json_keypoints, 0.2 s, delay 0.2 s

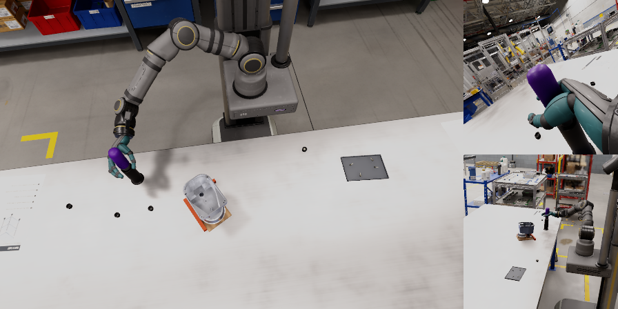R 444 -449 144, 82 51 -27, 53 -85 0, 33, tips 14 23 104, 17 68 107, 3 70 105. Base. Camera 811 -130 870, -46 2 -89, 11 99 -4
{"arm": {"points": [345.4, -509.5, 175.6, 429.7, -425.9, 143.6, 457.8, -471.4, 143.5], "thumb": [13.9, 22.8, 103.6], "index": [17.3, 68.2, 107.4], "middle": [3.4, 69.5, 104.9]}, "base": [0.0, 0.0, 0.000]}

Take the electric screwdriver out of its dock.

{"arm": {"points": [345.2, -509.2, 175.6, 422.0, -413.5, 143.6, 465.2, -483.5, 143.4], "thumb": [12.9, 2.8, 104.6], "index": [18.4, 80.6, 104.1], "middle": [3.4, 75.5, 104.9]}, "base": [0.0, 0.2, 0.000]}
